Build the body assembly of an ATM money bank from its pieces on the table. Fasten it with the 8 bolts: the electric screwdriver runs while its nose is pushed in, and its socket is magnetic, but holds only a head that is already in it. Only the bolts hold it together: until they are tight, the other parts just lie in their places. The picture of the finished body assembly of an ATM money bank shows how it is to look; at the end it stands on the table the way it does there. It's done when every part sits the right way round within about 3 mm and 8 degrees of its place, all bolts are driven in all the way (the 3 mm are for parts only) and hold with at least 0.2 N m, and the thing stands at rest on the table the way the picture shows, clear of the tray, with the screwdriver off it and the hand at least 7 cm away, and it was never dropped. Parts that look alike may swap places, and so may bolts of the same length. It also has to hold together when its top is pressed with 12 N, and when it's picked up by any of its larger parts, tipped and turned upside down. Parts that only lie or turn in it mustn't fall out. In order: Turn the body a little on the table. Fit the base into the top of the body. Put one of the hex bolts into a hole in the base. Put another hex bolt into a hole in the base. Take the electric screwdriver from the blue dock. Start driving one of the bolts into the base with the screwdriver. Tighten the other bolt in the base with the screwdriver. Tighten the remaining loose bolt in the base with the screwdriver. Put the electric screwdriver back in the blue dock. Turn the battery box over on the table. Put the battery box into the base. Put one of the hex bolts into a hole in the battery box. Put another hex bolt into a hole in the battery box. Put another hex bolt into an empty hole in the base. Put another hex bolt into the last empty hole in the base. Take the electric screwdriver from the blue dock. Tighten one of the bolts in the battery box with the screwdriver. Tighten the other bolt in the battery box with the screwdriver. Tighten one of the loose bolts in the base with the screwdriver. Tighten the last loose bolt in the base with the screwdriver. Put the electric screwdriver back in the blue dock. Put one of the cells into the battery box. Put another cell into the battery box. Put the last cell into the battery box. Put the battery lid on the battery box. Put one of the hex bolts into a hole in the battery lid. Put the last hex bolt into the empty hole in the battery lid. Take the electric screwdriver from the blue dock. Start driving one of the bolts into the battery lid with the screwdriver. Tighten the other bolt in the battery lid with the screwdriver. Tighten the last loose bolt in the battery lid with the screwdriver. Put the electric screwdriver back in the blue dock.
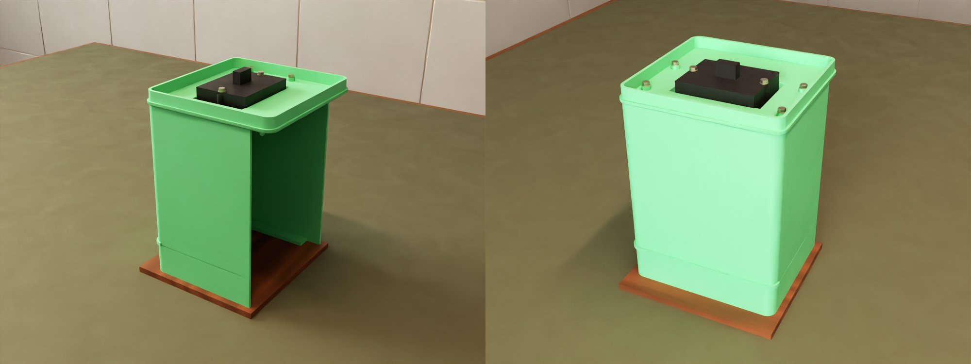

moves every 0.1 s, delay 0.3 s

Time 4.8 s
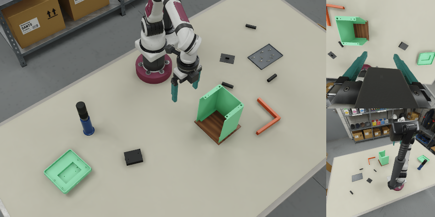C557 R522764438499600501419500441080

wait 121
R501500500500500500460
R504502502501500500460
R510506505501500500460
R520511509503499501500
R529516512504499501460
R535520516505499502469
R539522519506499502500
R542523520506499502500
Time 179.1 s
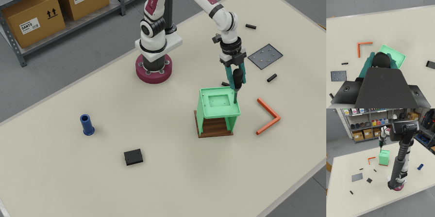C557 R569769450529591471412514455035

R492503499501501495500
R491504499501500494500
R491504499501500494500
R492504499501501495500
R493503500501501496500
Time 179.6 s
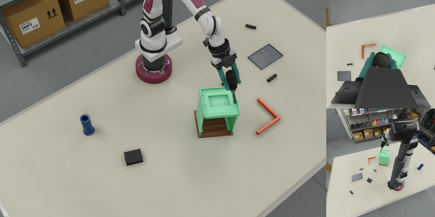C557 R565769450541587472414526455035

R493504499500500496500
R493504499500500496500
R493503499500500497500
R494500500
R494495500500500501500
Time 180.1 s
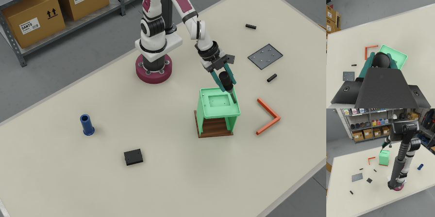C557 R562770450551582473418537456035

R493489499
R484484497502504501500
R471481494503509502500
R458482491505514503500
R449486489507518505500
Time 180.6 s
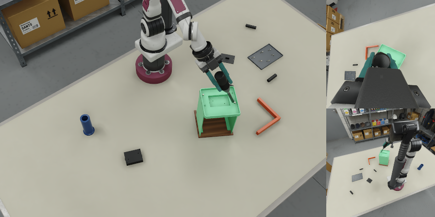C557 R558768449553581473419539457035

R444490488508522506500
R443493489507525506500
R443497492507526505500
R442500495507526505500
R441503497507527506500
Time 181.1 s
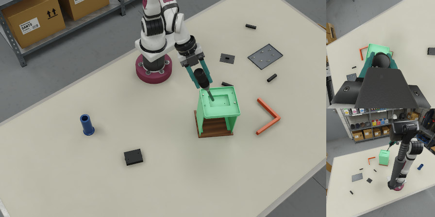C557 R533760445538587469408536487035

R441505498507527506500
R441509499507527506500
R442511500507527506500
R443512501506527506500
R443513503505527506500
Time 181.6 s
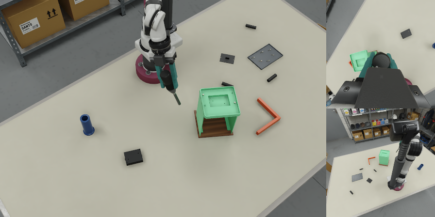C557 R503762443516593468410527535035

R442514504505527506500
R442513504505526506500
R442512503504526506500
R443511503503526506500
R443512503503526507500
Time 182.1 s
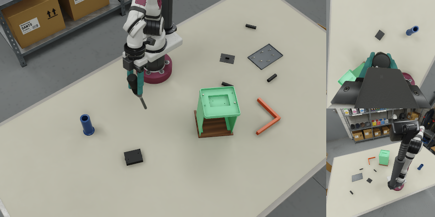C557 R473769445493597476436514575035

R443512503503526507500
R443511504502526507500
R443511505502525507500
R450515504502522507500
R460521503502518506500
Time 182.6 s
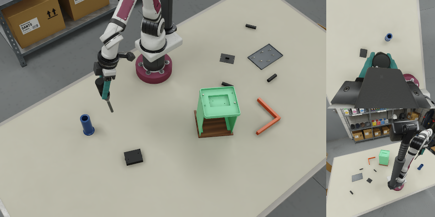C557 R443775447475596490476504597035

R476521501501511504500
R491518500
R499511499
hold
hold
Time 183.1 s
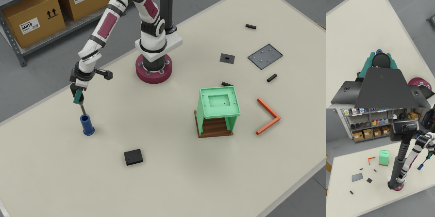C557 R423785448466594502506500600035

hold
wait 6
R500501501
R500508501
R500517500
R500528500
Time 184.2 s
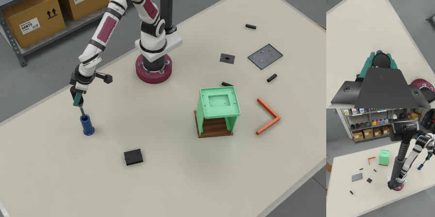C557 R424787448466594502506500600035

R501536501
R501539500
R501536500
R501530500
R501521500
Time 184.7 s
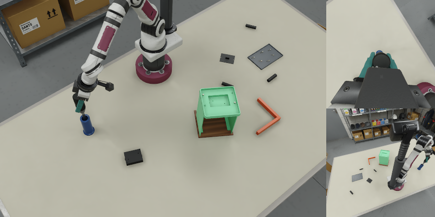C557 R423802448465594502506500600035

R500512500
R500506501
R500502500
hold
hold
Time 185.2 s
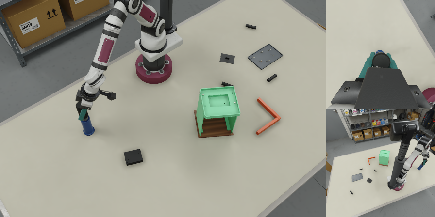C557 R424813448466594502506500600035

hold
hold
R500501500499500500521
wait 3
R500499500
R502496500
